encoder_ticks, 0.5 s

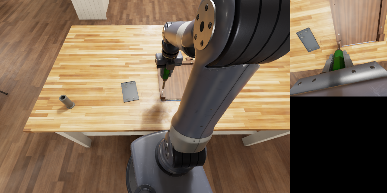R joints 9 18 102 -1 60 -5, 413 -57 965, -1 0 -100, -7 -100 0, 30. Torso joints 471. Base. Camera 7 139 1480, 50 -11 -86, -22 -98 0
2150,2248,3213,2042,2733,1989,30,471,0,0,2048

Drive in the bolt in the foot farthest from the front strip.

2151,2275,3233,2042,2684,1987,0,471,0,0,2048
